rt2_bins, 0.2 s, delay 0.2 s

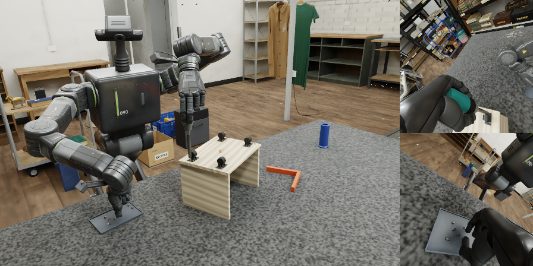R 490 -250 21, 0 0 -100, -98 20 0, 1, tips 17 35 107, 18 60 108, 6 43 74, -10 40 66, -21 39 60. L 584 -26 316, -2 0 -100, -86 50 2, 29, tips 14 -21 124, 23 -64 126, 7 -65 125, -10 -43 56, -22 -42 51. Base. Camera 1336 -492 600, -77 53 -35, 57 82 -4

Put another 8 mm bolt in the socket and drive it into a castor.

0 128 128 128 128 128 128 251 128 128 128 128 128 128 128 128 128 128 128 128 128 128 128 128 128 126 128 128 128 218 128 128 128 128 128 128 128 128 128 128 128 128 128 128 128 128 128 128
